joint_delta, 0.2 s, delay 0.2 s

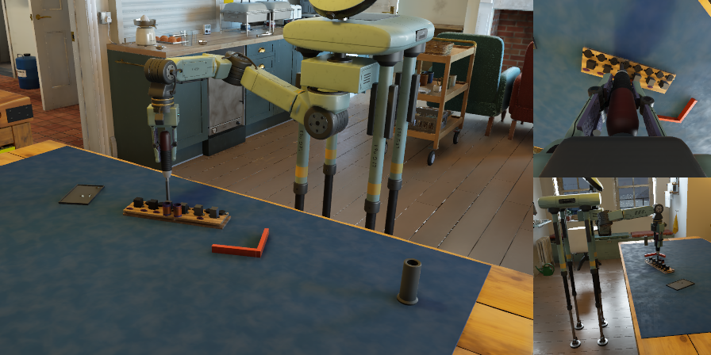R joints 93 109 -83 96 -69 95 -28, 601 -337 188, 0 1 -100, -55 83 1, 30. Torso joints 609. Base. Camera 1696 678 707, -79 -48 -37, -53 85 2

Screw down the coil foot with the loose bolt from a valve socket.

R499497497503496496501470 B500500500
